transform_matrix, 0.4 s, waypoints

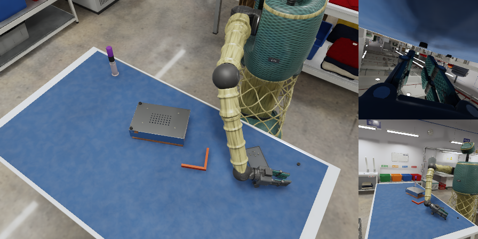R 732 197 809, -26 93 -24, -96 -27 0, 27. Base. Camera 1462 -102 2132, -56 -20 -81, -32 95 -1
matrix: 0.065 -0.963 -0.260 0.732 -0.234 -0.268 0.935 0.197 -0.970 0.000 -0.243 0.809; gripper: 0.027
base: 0.000 0.000 0.000

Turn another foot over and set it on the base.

matrix: 0.065 -0.965 -0.256 0.734 -0.235 -0.264 0.935 0.198 -0.970 -0.001 -0.244 0.789
